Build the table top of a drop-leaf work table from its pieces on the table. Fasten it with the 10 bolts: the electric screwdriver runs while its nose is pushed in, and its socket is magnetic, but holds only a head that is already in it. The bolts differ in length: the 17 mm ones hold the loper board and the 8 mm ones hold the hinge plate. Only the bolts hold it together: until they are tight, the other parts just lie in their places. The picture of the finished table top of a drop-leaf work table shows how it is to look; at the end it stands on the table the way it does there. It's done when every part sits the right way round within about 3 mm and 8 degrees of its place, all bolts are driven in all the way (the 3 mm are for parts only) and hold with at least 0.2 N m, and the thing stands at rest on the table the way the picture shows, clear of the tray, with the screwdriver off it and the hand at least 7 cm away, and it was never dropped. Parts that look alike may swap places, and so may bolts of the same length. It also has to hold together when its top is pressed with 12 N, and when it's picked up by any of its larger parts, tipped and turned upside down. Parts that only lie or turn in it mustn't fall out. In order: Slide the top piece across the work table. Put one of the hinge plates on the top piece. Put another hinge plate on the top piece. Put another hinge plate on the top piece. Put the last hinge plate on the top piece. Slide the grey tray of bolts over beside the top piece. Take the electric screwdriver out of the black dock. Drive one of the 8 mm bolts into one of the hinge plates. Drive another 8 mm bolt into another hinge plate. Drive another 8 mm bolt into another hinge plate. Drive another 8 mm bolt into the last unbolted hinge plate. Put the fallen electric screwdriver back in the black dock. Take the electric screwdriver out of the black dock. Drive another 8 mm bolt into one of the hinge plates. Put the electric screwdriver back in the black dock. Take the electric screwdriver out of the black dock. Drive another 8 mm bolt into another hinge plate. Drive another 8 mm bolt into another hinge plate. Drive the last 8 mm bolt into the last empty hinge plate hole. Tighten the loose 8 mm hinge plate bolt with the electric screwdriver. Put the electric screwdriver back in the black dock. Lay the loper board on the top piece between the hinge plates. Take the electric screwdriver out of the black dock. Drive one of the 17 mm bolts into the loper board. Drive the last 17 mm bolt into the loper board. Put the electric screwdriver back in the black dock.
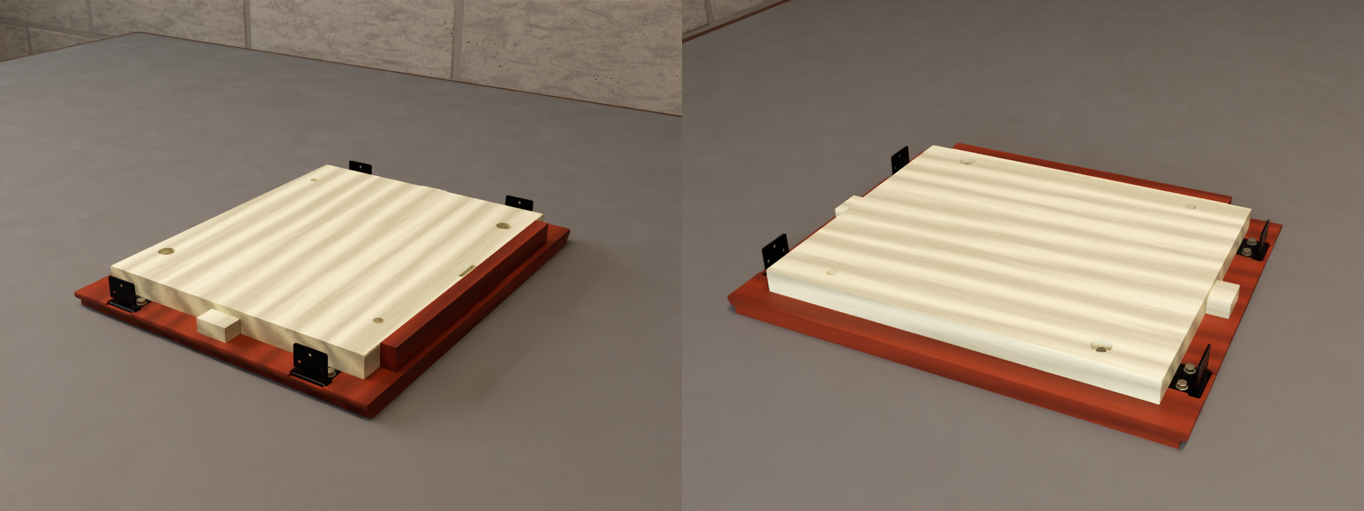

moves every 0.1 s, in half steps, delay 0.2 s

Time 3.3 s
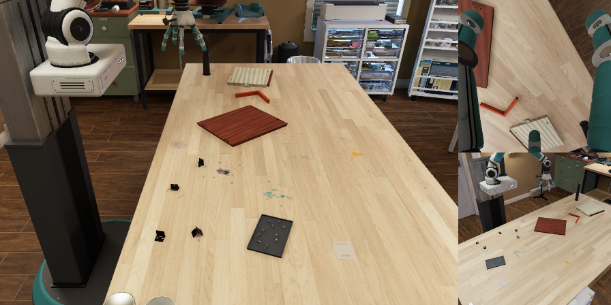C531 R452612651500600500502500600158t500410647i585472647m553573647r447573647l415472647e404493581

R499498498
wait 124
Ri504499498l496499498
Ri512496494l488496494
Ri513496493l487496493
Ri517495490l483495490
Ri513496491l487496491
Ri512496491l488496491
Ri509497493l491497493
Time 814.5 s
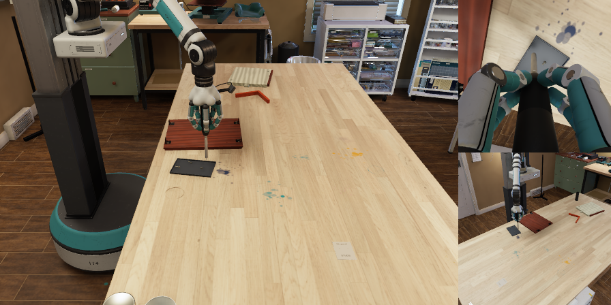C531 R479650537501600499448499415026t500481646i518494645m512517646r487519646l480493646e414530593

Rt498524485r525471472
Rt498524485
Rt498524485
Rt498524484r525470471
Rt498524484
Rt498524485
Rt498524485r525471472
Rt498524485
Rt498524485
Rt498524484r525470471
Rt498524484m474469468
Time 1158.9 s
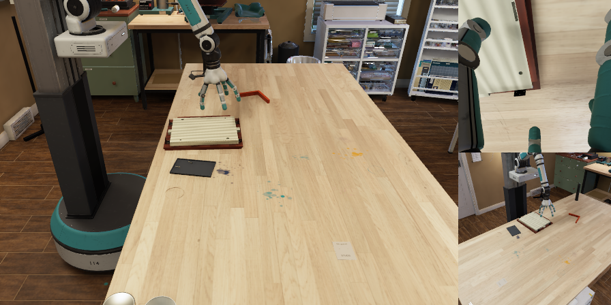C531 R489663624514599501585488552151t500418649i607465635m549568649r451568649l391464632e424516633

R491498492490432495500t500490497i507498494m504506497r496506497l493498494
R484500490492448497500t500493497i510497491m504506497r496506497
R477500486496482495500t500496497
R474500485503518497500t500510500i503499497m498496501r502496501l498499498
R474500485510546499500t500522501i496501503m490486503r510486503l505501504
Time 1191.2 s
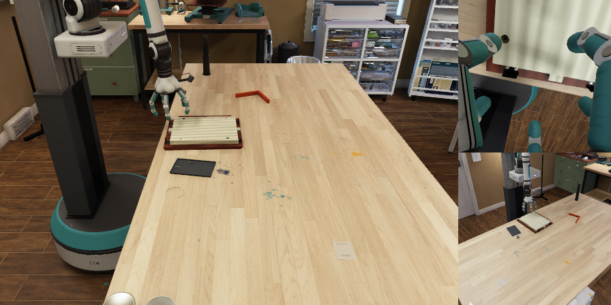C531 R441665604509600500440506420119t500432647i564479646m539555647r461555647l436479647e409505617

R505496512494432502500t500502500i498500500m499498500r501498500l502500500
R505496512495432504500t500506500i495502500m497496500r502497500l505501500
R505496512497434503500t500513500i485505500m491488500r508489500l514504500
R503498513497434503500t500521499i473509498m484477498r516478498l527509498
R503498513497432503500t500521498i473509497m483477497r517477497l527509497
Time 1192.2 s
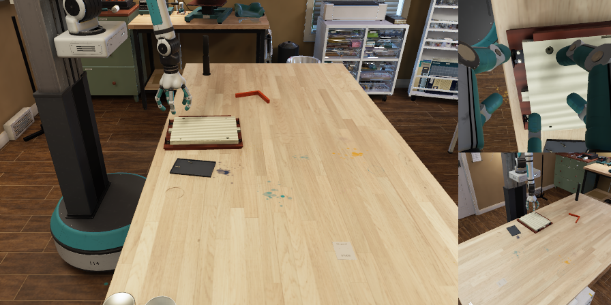C531 R444664611503600500560498420097t500442647i553483647m533545647r467545647l447483647e411505623

R504498510500438503500i494502500m496495500r504495500l506502500
R502498509500444503500t500498500i502499500m501502500r499502500l498499500
R502496509498454501500i502499500m501502500r499502500l498499500
R501496507500464500500
R500498503501476502500
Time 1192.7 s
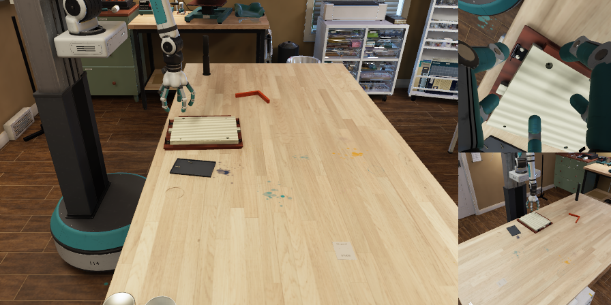C531 R445663614500600500593500464095t500444647i553483647m532545647r468545647l448483647e412505625

hold
R497500500500498500500
hold
hold
hold
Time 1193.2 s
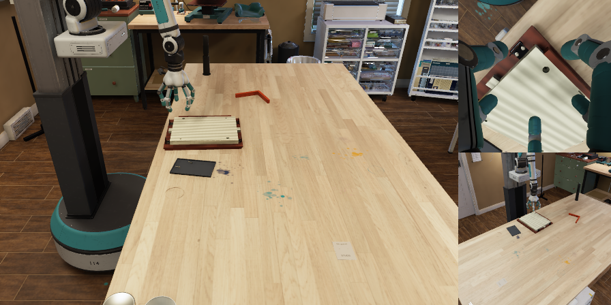C531 R445663615499600500599501487100t500442647i555482647m534547647r466547647l445482647e412505626

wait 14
R503500500
R516508500499500493500
R530518501499500487500
R541522501498500483500
R548524500497500481500
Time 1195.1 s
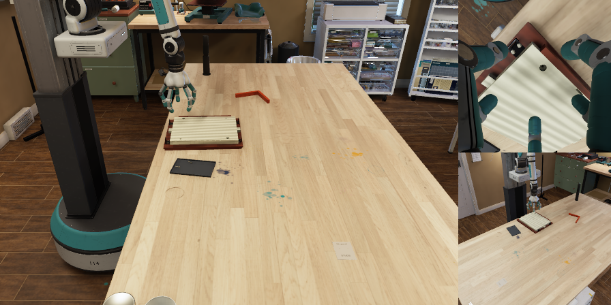C531 R448664615503600499599497487100t500442647i555482647m534547647r466547647l445482647e413505626

R543522500498500483500
R531516499499500487500
R520510499499500490500
R513506499499500493500
R508504501500500494500
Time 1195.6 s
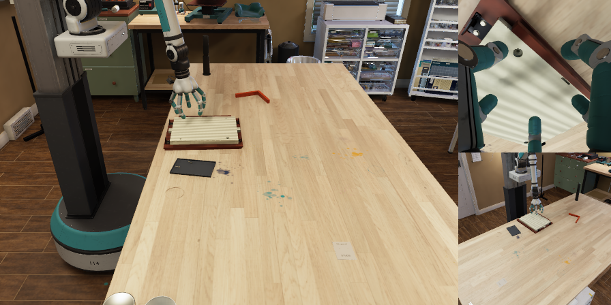C531 R459670615516599498598484487100t500442647i555482647m534547647r466547647l445482647e419511625

R508502501
R506502500500500494500
R504502499
R504502499500500494500
R504502499e503504497
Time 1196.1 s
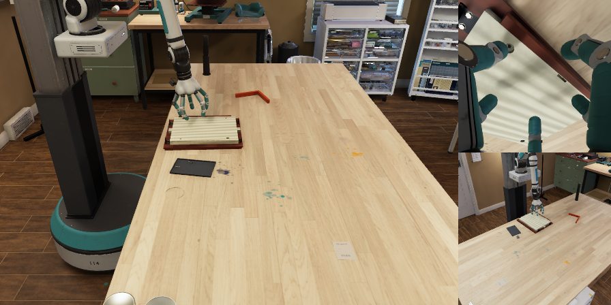C531 R462672615518598497597481487100t500442647i555482647m534547647r466547647l445482647e420513626

R501504502500500494500
R507512499
R506524500
R506514498499500496500
R502510499499500496500
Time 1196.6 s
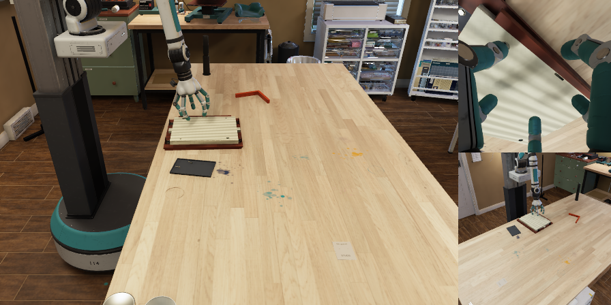C531 R463672616520598497597480487100t500442647i555482647m534547647r466547647l445482647e421514626

R499508498
R497508500
R497508500
R497508500
R496506501
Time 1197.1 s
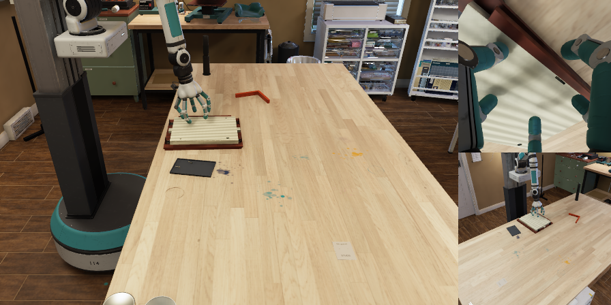C531 R464675615522598498597478487099t500443647i555482647m534547647r466547647l445482647e423516625

R494504500t500497500
R496504498t500495501
R496502498t500493501
R495502497t500491501
R492502497t500489501
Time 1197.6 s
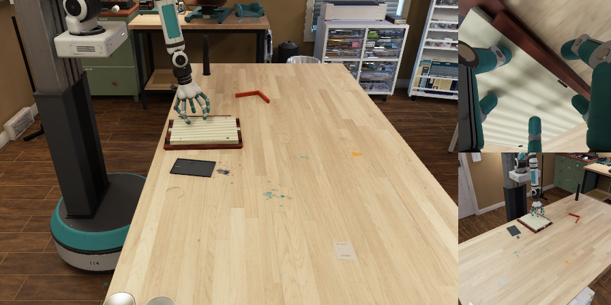C531 R463676615522598497597478487096t500448646i555482647m534547647r466547647l445482647e423517625

Rt500488501
Rt500487501
R496504495t500486501
R498504491t500485501
R502502493t500486501
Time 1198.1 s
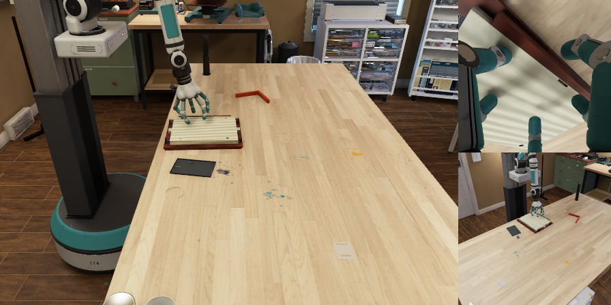C531 R463676615522597497597478487096t500448646i555482647m534547647r466547647l445482647e423517625

R505502496
R504502499t500487500
R503504503
R500504506
R495502507t500490500
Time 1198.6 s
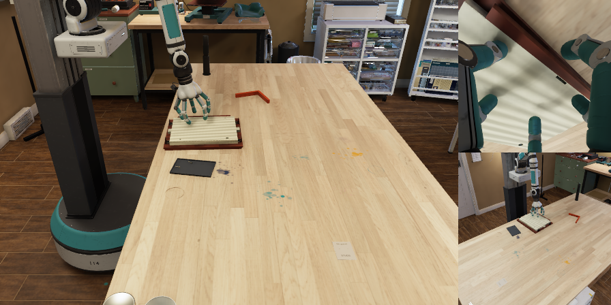C531 R464676615522598497597478487101t500441647i555482647m534547647r466547647l445482647e423517625

R491502505
R487504503t500490500
R486504499
R489502496
R492502497
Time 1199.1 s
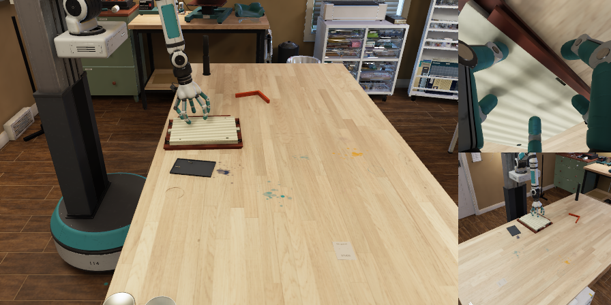C531 R463676615522598497597478489099t500443646i555482647m534547647r466547647l445482647e423517625

R497504500
hold
R497504500t500488500
hold
Rt500488500
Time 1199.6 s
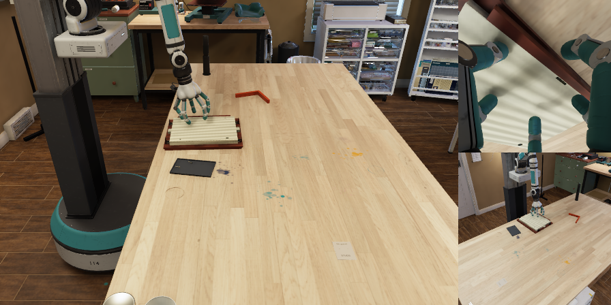C531 R463676615522597497597478488099t500442646i555482647m534547647r466547647l445482647e423517625

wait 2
R494498500
R494488500
R494482500t500489500
R492480499t500492500
R494480500501500502500t500502500
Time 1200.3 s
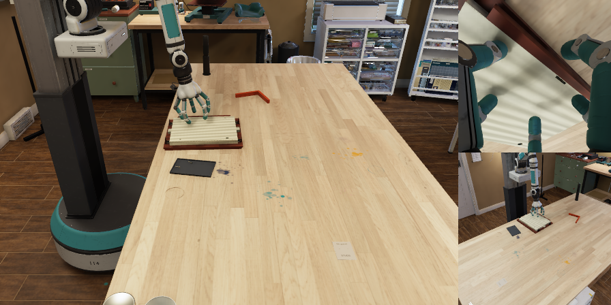C531 R464675615522597497597478488101t500440647i555482647m534547647r466547647l445482647e423516625

R494486500t500509500
R493492501t500509500
R492494499503500503500
R492494499
R492494499501500504500
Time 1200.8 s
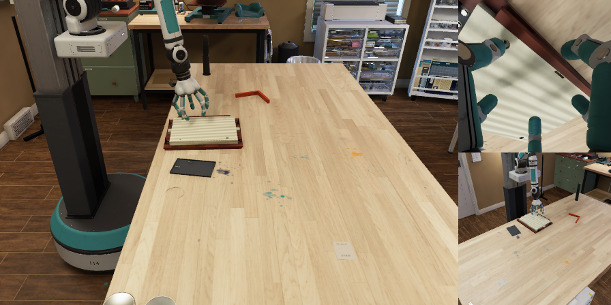C531 R462672615522598497597478487102t500438647i555482647m534547647r466547647l445482647e420513625

R492494499
R492496499501500504500
R492496499502500506500
R492494499e499496498
R492492499502500506500
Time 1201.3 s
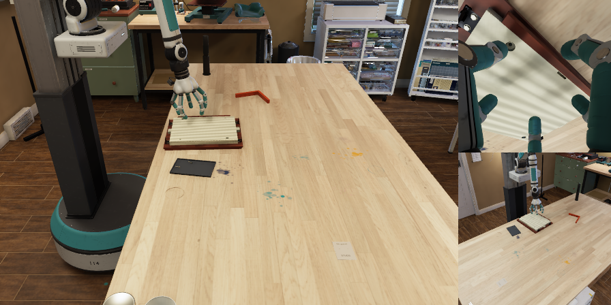C531 R460671615520598497597480487100t500442647i555482647m534547647r466547647l445482647e419512626

R482484500501500507500
R476472500501500510500
R466478498502500514500
R452470497501500520500
R431462494501500528500
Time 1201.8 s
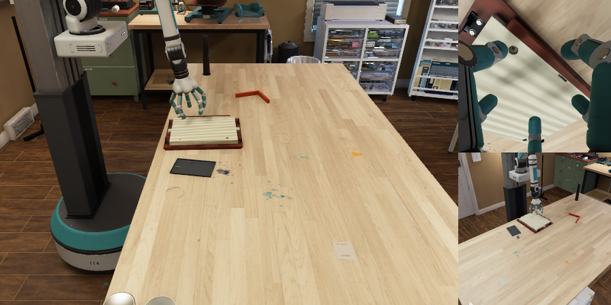C531 R458670616518598498598482487100t500442647i555482647m534547647r466547647l445482647e419511625

R426462491499502530500
R430466487497502527500
R453478488
R485492495500500506500
R500500500
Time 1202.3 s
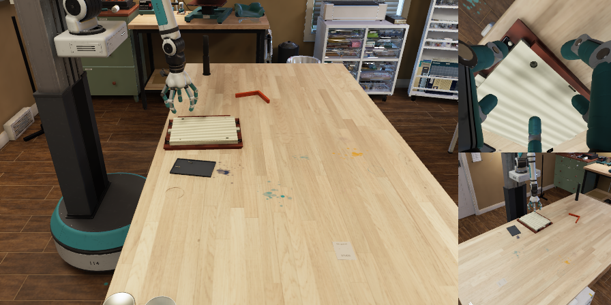C531 R447664616503600500599497487100t500442647i555482647m534547647r466547647l445482647e413505626

hold
hold
hold
hold
hold
hold
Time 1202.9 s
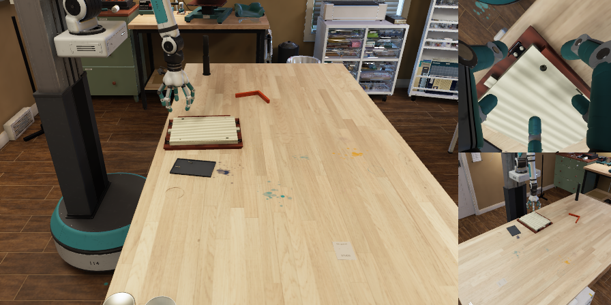C531 R445663615500600500599500487100t500442647i555482647m534547647r466547647l445482647e412504626

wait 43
R506498495500510500500
R514498488500524500500
R521500482500540500500
R530500477500552500500
R536498471500560500500
R539498469500564500500
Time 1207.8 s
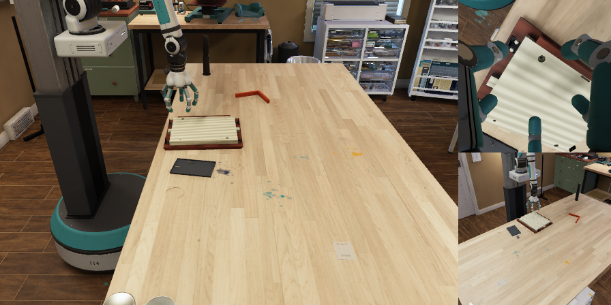C531 R449663613500600500595500470100t500442647i555482647m534547647r466547647l445482647e413505625

R539498469500566500500
R539500469500566500500
R539498469500566500500
R537498470500566500500
R539498469500566500500
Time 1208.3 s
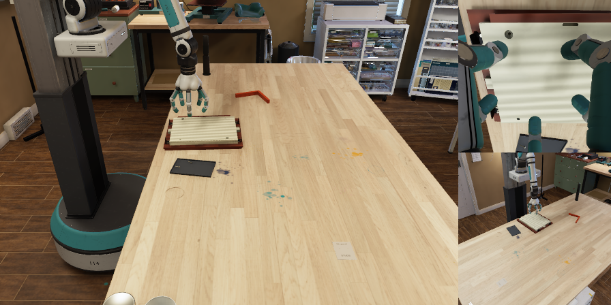C531 R461663604500600500557500417100t500442647i555482647m534547647r466547647l445482647e416510621

R539498469499566498500
R539498469499566498500
R539498469500566500500
R539500469500566500500
R539498469500566500500
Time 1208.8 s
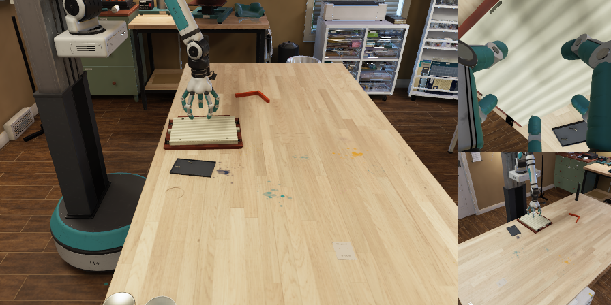C531 R472663596499600500497500400100t500442647i555482647m534547647r466547647l445482647e419515618

R537498470499566498500
R537498470499566498500
R539498471500566500500
R539498471500566500500
R539498469499566498500
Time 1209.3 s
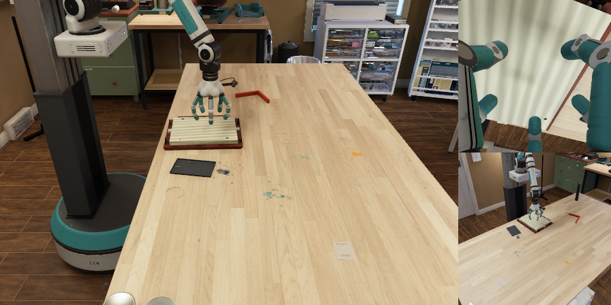C531 R483663587499600500438500421100t500442647i555482647m534547647r466547647l445482647e423521614

R539498469499566498500
R537498470500566500500
R537498470500564500500
R534498473499558498500
R528500478499550498500
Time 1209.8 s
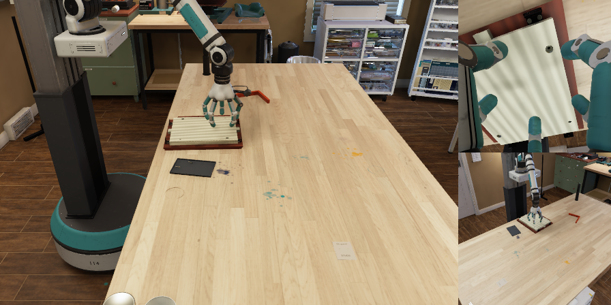C531 R493663580499600500406499467100t500442647i555482647m534547647r466547647l445482647e426530611

R522498483499540498500
R518498487500530500500
R509498492500518500500
hold
hold
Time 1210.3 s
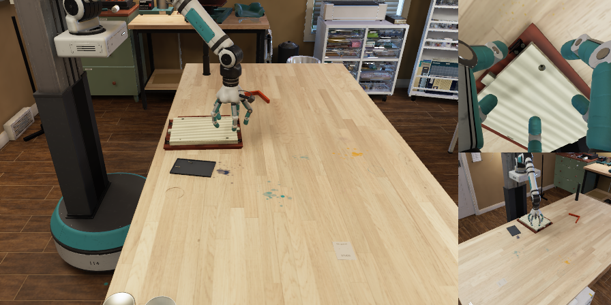C531 R501663574499600501401499512100t500442647i555482647m534547647r466547647l445482647e429537609

hold
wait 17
R490504501500500503500
R474514501501500510500
R454526503502500517500
R439536506503500521500
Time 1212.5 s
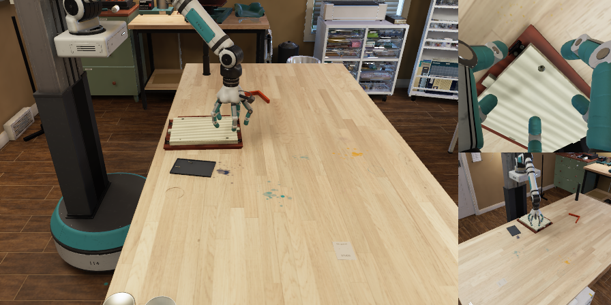C531 R500664573499600500401498513100t500442647i555482647m534547647r466547647l445482647e429538608

R437536504503500521500
R446532502501500520500
R464524502502500514500
R484516500
R494510500
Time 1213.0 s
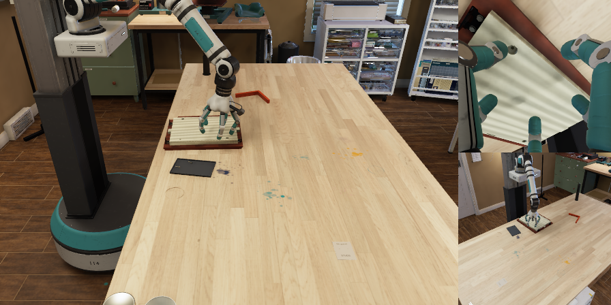C531 R486673574481598502403480512100t500442647i555482647m534547647r466547647l445482647e430543607

R497506500
R496508501
R496512501
R496512498500502503500
R495510497
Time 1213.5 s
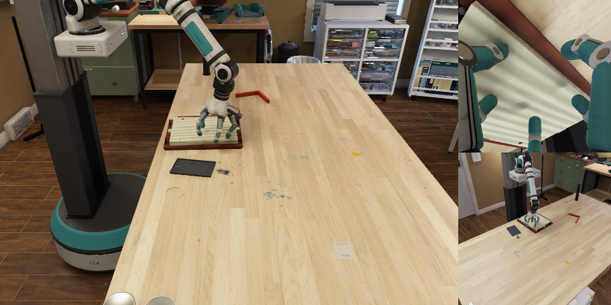C531 R484675574479598503403479512099t500443646i555482647m534547647r466547647l445482647e430545606

R496504495t500496501
R495504494
R495502491t500495501
R495504491t500495501
R496504490t500495501
